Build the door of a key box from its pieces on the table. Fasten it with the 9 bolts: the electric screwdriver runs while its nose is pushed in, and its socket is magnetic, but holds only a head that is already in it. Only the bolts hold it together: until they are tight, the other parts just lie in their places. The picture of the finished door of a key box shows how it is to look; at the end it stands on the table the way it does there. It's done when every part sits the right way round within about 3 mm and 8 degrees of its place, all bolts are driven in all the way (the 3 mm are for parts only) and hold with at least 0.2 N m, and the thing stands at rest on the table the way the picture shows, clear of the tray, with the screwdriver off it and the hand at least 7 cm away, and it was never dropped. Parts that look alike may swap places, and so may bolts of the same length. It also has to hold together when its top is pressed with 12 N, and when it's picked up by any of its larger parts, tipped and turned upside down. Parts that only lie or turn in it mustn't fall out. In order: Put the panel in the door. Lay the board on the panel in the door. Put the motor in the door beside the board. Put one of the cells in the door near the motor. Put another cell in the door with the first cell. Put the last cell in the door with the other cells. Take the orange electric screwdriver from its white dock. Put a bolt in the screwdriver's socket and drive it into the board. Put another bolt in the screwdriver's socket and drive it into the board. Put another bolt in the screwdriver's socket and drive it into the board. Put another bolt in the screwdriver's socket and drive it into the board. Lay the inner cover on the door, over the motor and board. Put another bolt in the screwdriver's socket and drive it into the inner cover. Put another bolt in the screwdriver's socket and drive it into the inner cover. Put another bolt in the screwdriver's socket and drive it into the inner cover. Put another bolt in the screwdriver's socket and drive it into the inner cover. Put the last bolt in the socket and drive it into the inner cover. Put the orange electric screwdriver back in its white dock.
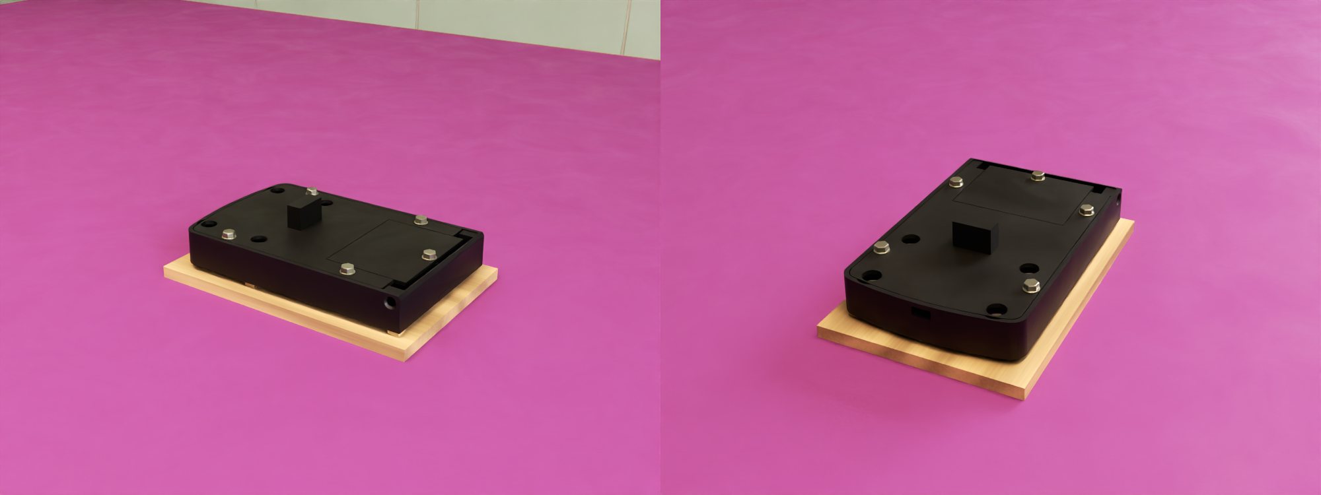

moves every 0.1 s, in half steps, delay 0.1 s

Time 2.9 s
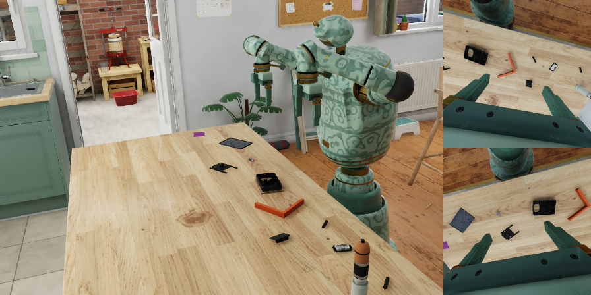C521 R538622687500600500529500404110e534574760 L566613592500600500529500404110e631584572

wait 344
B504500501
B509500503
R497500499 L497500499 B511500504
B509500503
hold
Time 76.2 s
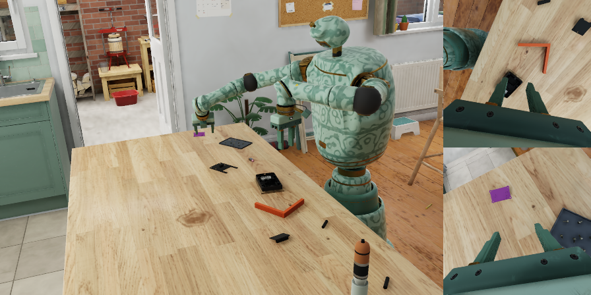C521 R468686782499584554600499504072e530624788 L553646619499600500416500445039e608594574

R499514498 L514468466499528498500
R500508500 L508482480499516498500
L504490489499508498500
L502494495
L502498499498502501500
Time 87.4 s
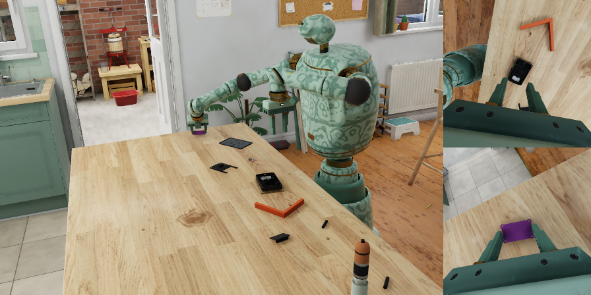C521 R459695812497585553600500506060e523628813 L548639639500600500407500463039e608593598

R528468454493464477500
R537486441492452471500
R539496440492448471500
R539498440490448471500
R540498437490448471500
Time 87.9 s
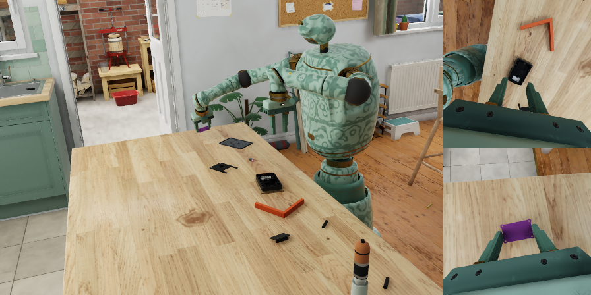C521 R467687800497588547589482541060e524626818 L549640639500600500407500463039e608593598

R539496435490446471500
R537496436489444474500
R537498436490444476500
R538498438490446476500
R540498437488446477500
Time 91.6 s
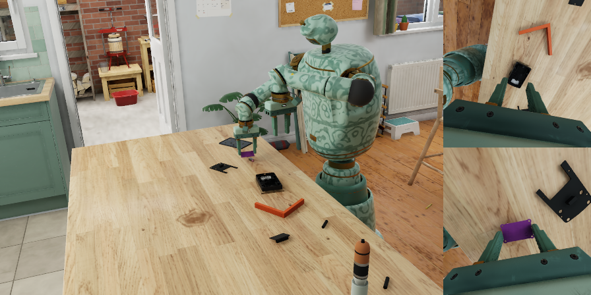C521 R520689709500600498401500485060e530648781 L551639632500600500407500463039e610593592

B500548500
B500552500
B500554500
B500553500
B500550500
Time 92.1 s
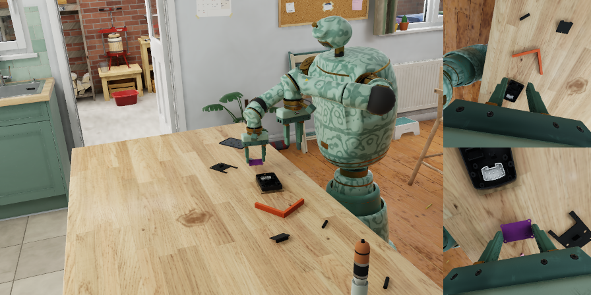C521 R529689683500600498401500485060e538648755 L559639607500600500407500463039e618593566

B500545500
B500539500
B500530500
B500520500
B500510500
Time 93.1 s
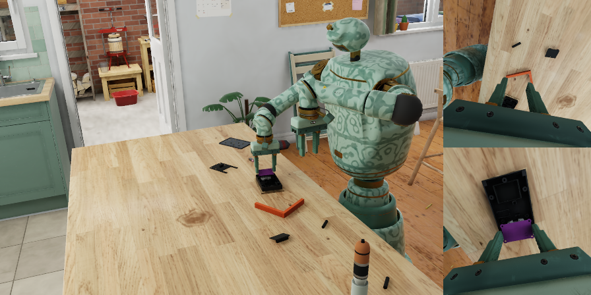C521 R536689659500600498401500485060e545648731 L566639582500600500407500463039e626593542

hold
hold
hold
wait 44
R502502499
R503506496497498499500
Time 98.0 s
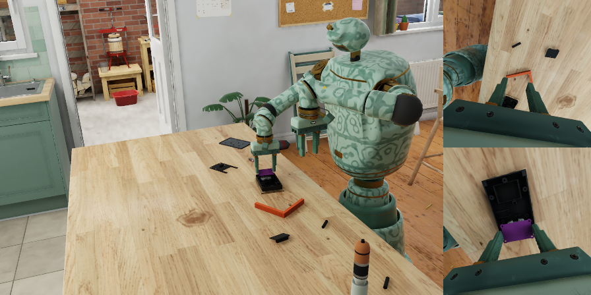C521 R536689659500600498401500485060e545648731 L566639582500600500407500463039e626593542

R504512496496496500500
R504514496496496500500
R503510496
R501508497
hold
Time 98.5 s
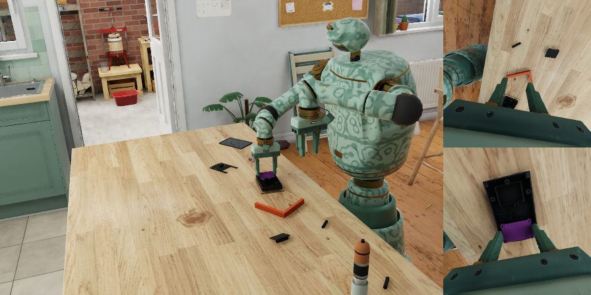C521 R537692658501600496402500483060e547651731 L566639582500600500407500463039e626593542

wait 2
R501500502
hold
R501500502500498500514
R501498502500498500507
hold
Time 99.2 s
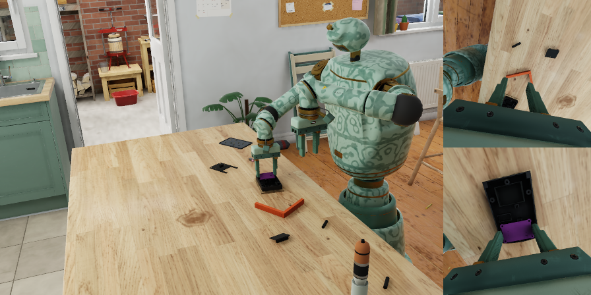C521 R537693658501600496402500482073e547651731 L566639582500600500407500463039e626593542

hold
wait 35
R502498499500500500483
R503496501
R503494501503502501460
R507496501504504500460
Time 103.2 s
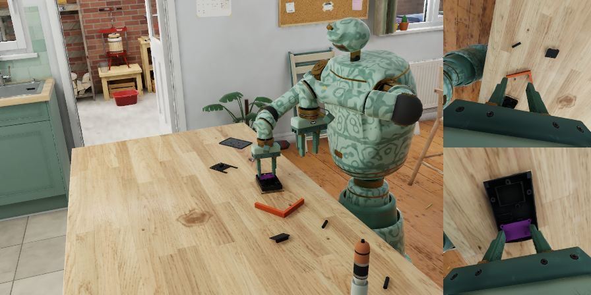C521 R537693658501600496402500482050e547651731 L566639582500600500407500463039e626593542

R510500502507504501485
R508502503507502501500
R504502500503502501494
R502504499
R503504501
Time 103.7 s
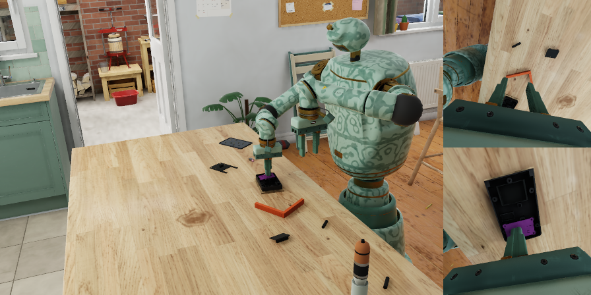C521 R539693658500600500401500485000e546649729 L566639582500600500407500463039e626593542

R503502501502500499500
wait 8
R500502500
hold
R497500499
hold
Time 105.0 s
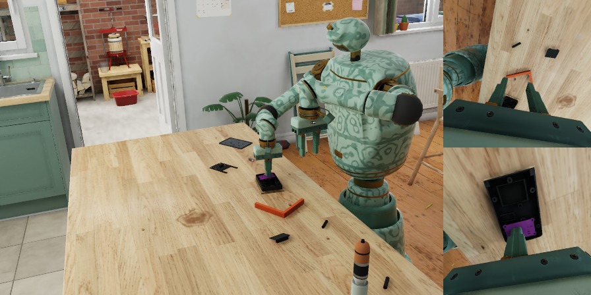C521 R539693658500600501401500485000e546649729 L566639582500600500407500463039e626593542

R497500499
R497500499
hold
R497500499
R497500499
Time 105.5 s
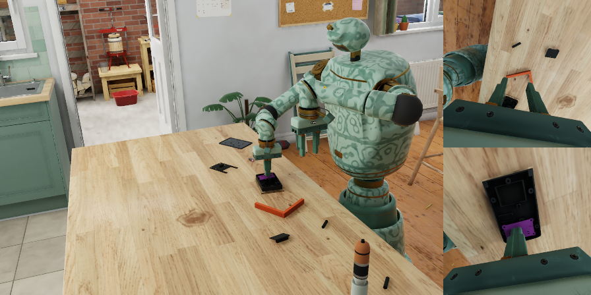C521 R538693658500600501401501485000e546649729 L566639582500600500407500463039e626593542

R498500501
hold
hold
R500500500
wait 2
R501500502
hold
R501500502
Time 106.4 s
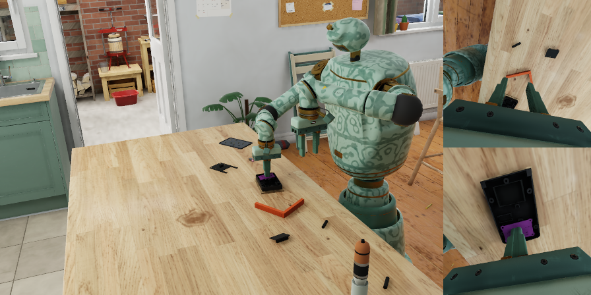C521 R537694658500600501401500485000e546650729 L566639582500600500407500463039e626593542

R501500502
hold
R502502504
hold
R500500504
hold
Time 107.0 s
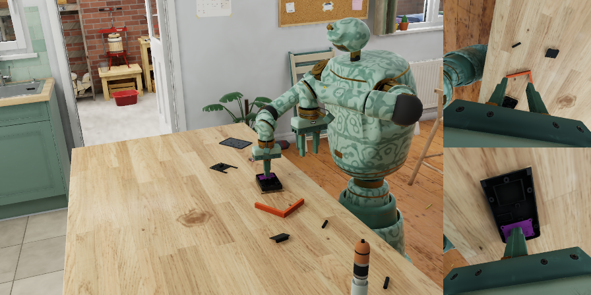C521 R538694658500600501401500485000e547650729 L566639582500600500407500463039e626593542

hold
R501502502
hold
R501500502
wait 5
Re454420512
hold
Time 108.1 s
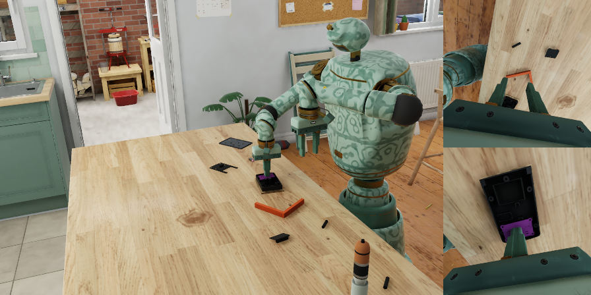C521 R538694659500600501401500485000e546650730 L566639582500600500407500463039e626593542

hold
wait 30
R500502500
hold
R499500498
R497500499
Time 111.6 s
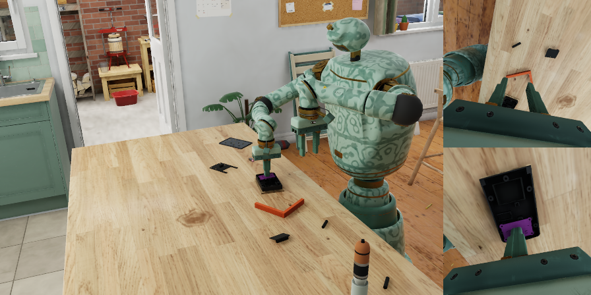C521 R537694659500600501401500485000e541640731 L566639582500600500407500463039e626593542

R497500499
R497500499
R497500499
R497500499
R497500499
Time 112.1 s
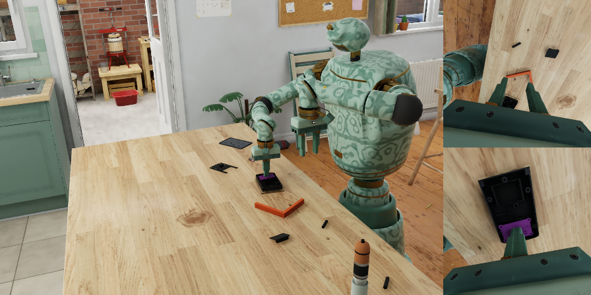C521 R537694659500600501401501485000e541640731 L566639582500600500407500463039e626593542

hold
hold
R500500500
hold
R500502500
hold
hold
R500500500
hold
R499500503
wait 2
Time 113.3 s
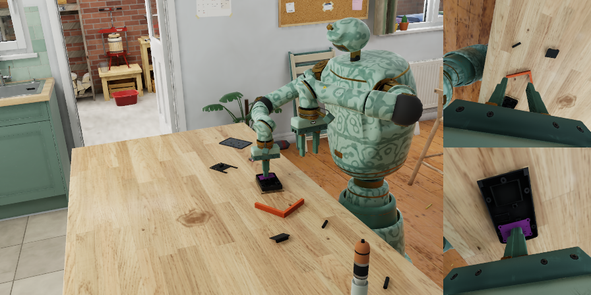C521 R536694658500600501401500485000e541640730 L566639582500600500407500463039e626593542

R501500502
R502502504
hold
R500500504
hold
hold
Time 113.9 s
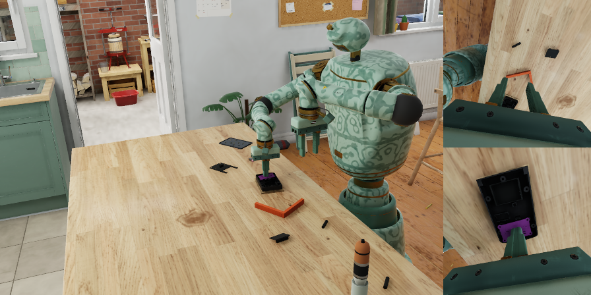C521 R536694659500600501401500485000e541640731 L566639582500600500407500463039e626593542

R501502502
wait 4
R501500502
hold
Re485464501
hold
hold
R502500499
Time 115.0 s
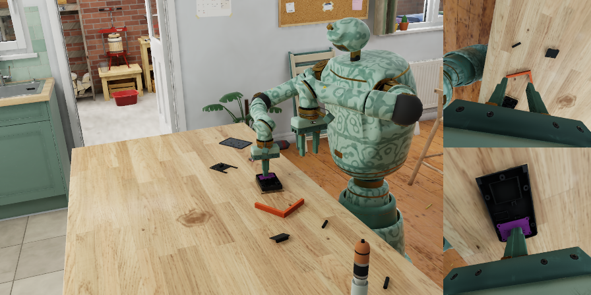C521 R536694659500600501401500485000e539635731 L566639582500600500407500463039e626592542

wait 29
R500502500
hold
R499500498
hold
R497502499
R497500499
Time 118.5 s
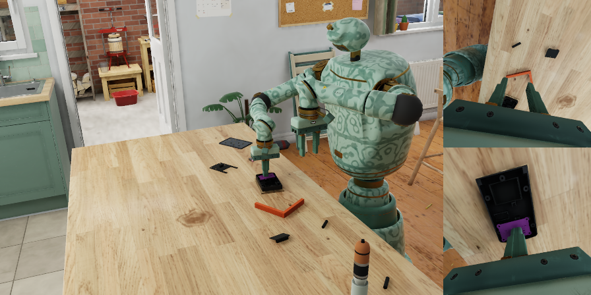C521 R536694659500600501401501485000e539635731 L566639582500600500407500463039e626592542

R497500499
R497500499
R497500499
R499500498
R499500498
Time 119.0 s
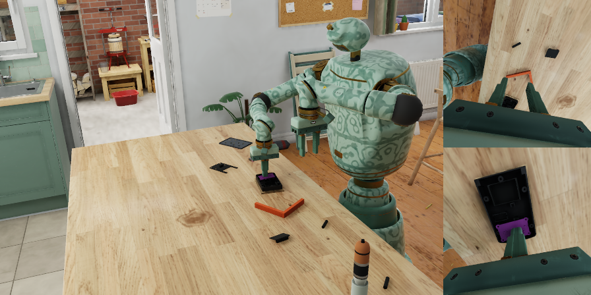C521 R535694659500600501401501485000e539635731 L566639582500600500407500463039e626592542

hold
hold
R500500500
hold
R500502500
R501502502
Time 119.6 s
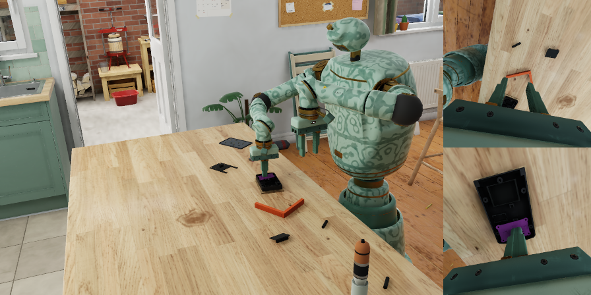C521 R535694658500600501401500485000e539635730 L566639582500600500407500463039e626592542

R501500502
R501500502
R501500502
hold
R501500502
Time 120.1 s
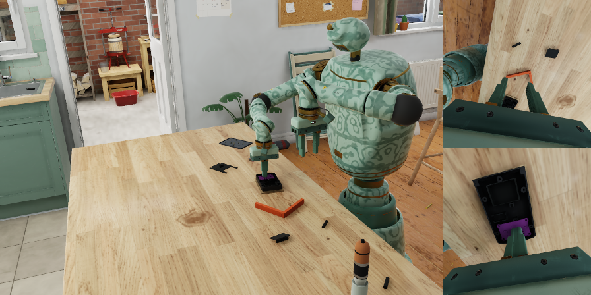C521 R535694659500600501401500485000e539635731 L566639582500600500407500463039e626592542

hold
R499500503
hold
R500500504
hold
hold
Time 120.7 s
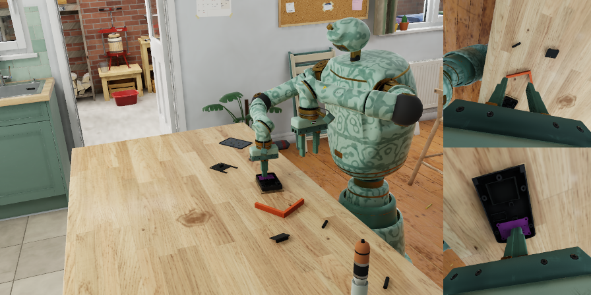C521 R535694659500600501401500485000e539635731 L566639582500600500407500463039e626592542

hold
hold
hold
hold
hold
hold
hold
Re496490500
hold
R500500500
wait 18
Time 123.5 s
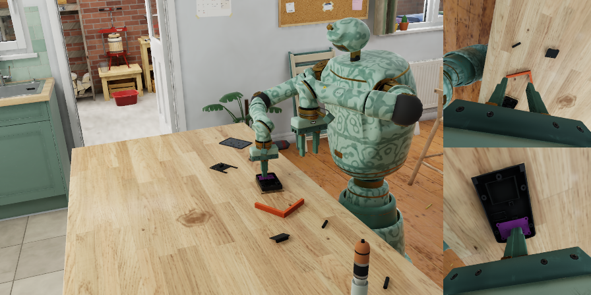C521 R535695660500600501401500485000e538634731 L566639582500600500407500463039e626593542

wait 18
R500494500
R501484502
R501468502
R501454502
R499442507500510500500
R498438514500522500514
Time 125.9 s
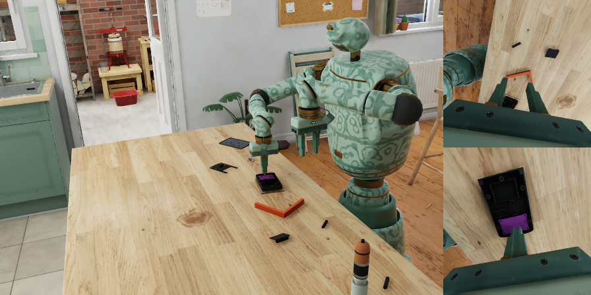C521 R535688660500600501401500485000e537630732 L566639582500600500407500463039e626593542

R497458529500540500507
R494484541500560500500
R493500548500568500500
R493504548500570500505
R493504548500570500500
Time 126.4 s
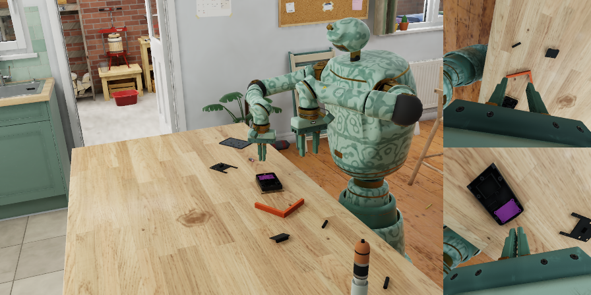C521 R533680668500600500404500529004e535622741 L566639582500600500407500463039e626593542

R491502549500570500500
R491500549502570499500
R493500548502572499506
R494502550500572500500
R494502550500570500500
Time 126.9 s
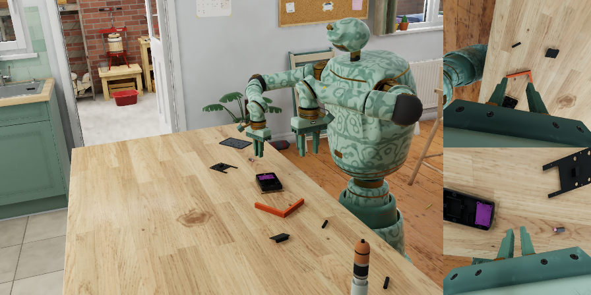C521 R531680682500600500444500583014e537618753 L566639582500600500407500463039e626593542

R491502549500570500500
R490502547500570500505
R491502549502568499500
R492502551502570499500
R494502550500570500500
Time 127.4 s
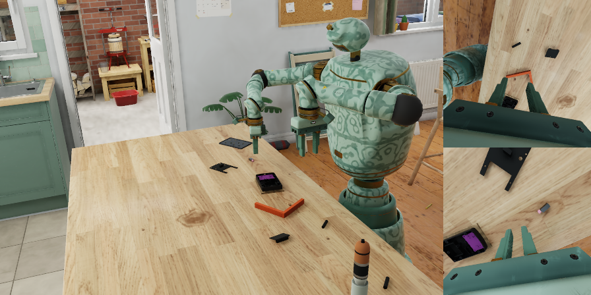C521 R528681696499600500508500600019e542615766 L566639582500600500407500463039e626593542

R493504548500570500505
R492504547500570500500
R492502547503570501500
R493510544502564499500
R495520538500556500500
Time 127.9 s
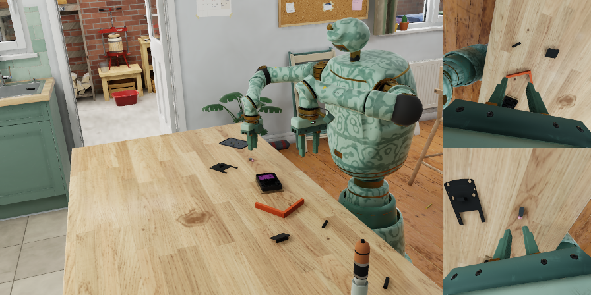C521 R526682709499600501569500572024e548613776 L566639582500600500407500463039e626593542

R497522524500534500500
R498520510500512500505
R501514502
R502508499500500500497
hold
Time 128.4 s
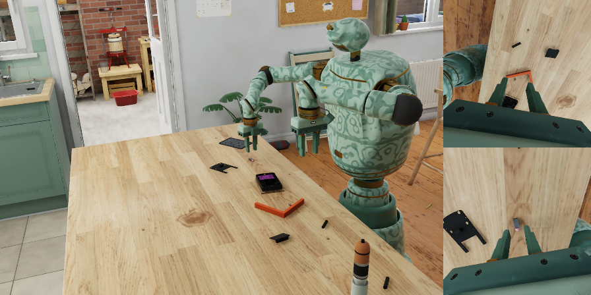C521 R525688715500600501586500550029e551615780 L566639582500600500407500463039e626593542

R500500500
hold
hold
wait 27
R502506499
R502512499
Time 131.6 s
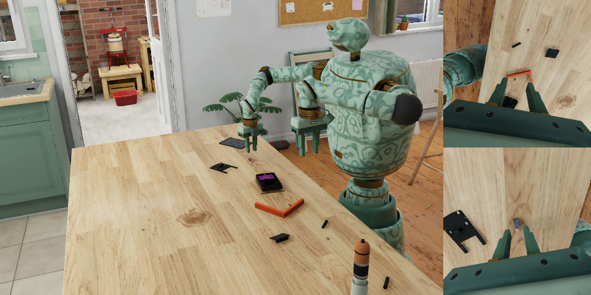C521 R525688715500600501586500550026e550615779 L566639582500600500407500463039e626593542

R502522499498500501500
R501532497
R499532498498500501500
R499524498
R502516499e498500496
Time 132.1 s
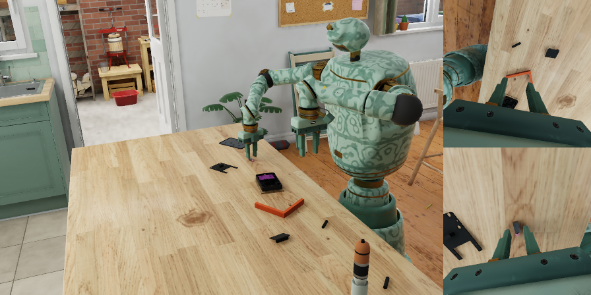C521 R525695714499600499586501550026e550618778 L566639582500600500407500463039e626593542

R502510499
R500506500
R503506501
hold
hold
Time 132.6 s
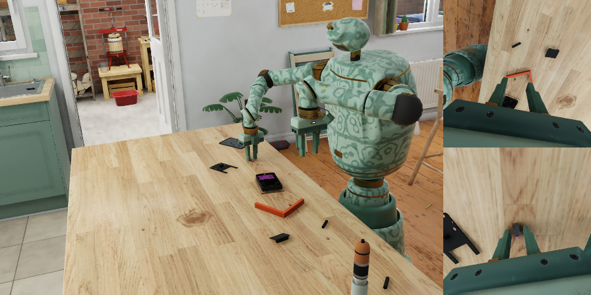C521 R525698714499600499586501550026e550619778 L566640582500600500407500463039e626592542

R500498500500500500474
hold
hold
hold
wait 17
R501494502
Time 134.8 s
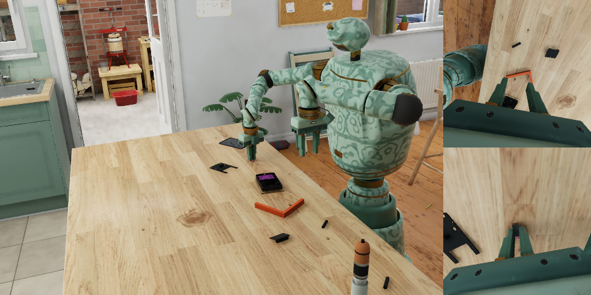C521 R525698714499600499586501550011e550619778 L566639582500600500407500463039e626592542

R501482502
R502466495501506502500
R505452479501516502500
R510454462504532503500
R514474444504548504500
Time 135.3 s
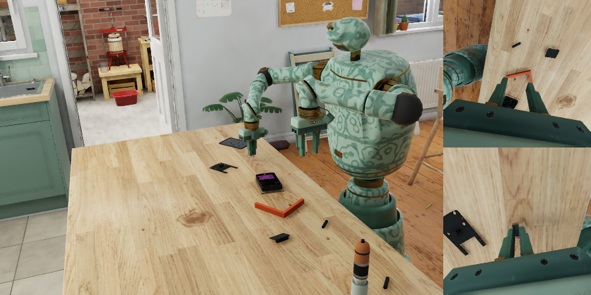C521 R526690711498600500591502542011e549616778 L566639582500600500407500463039e626592542

R518488433505558506500
R520494429505562509500
R520494429503562510500
R519496432501562511500
R520496434501562511500
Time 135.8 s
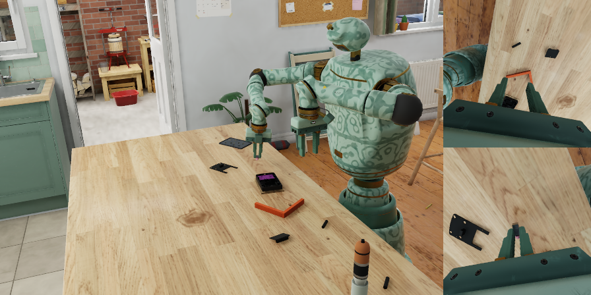C521 R531687692491599507599509488011e539613760 L566639582500600500407500463039e626592542

R519496432501562511500
R517494431499562512500
R515494432497562513500
R517492431496562515500
R519492430496562515500
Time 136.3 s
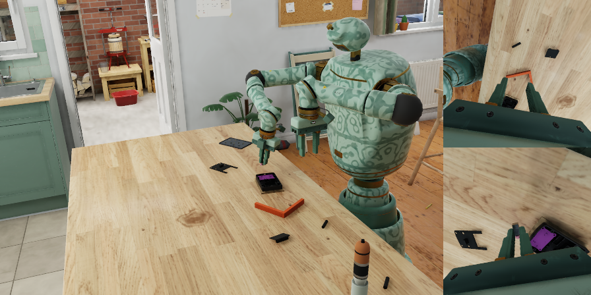C521 R536686673486598513573519434011e534610736 L566639582500600500407500463039e626592542

R519492430496560515500
R519490430495560516500
R520496434495558516500
R519508441495550516500
R514518457495536512500
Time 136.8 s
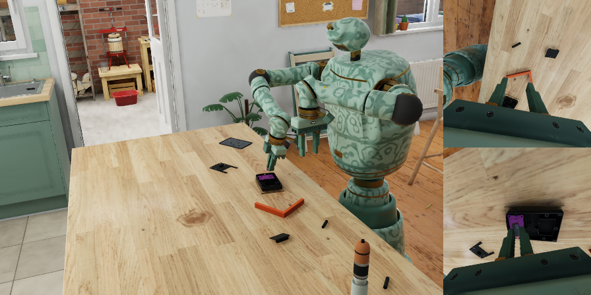C521 R541685654480596519523524406011e536604711 L566639582500600500407500463039e626592542

R504520482496516506500
R501516497498504501500
R501510502
R501504502
hold
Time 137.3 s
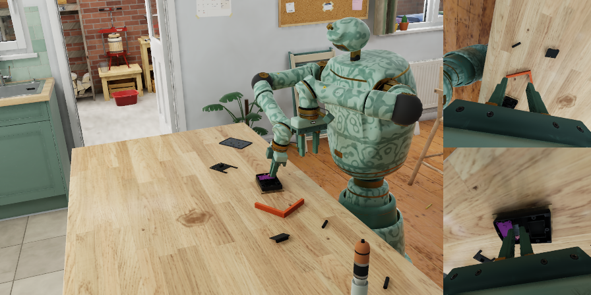C521 R542689650479596520510523403011e538606703 L566639582500600500407500463039e626592542

hold
hold
R502500499
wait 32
R499500503
R497506504501500502500
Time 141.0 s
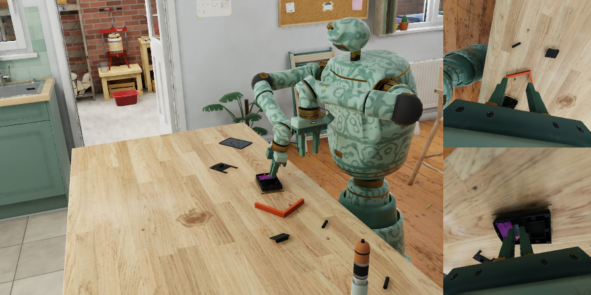C521 R542690650479596520510523403011e538606703 L566639582500600500407500463039e626592542

R497510504
R499510503
R500508500498500501500
R502504499
R504500500
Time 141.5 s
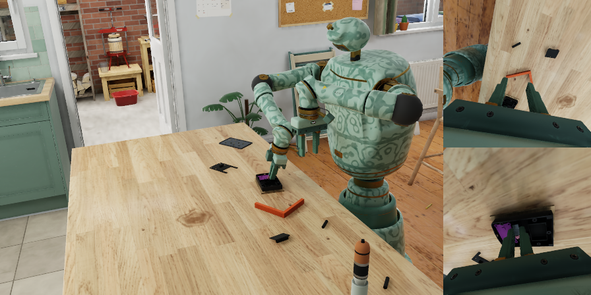C521 R542692650478595520510523403011e538608703 L566639582500600500407500463039e626592542

R506500499
R504500500499500498500
R502500499496500496500
R502500499494500492500
R501500502491500491500
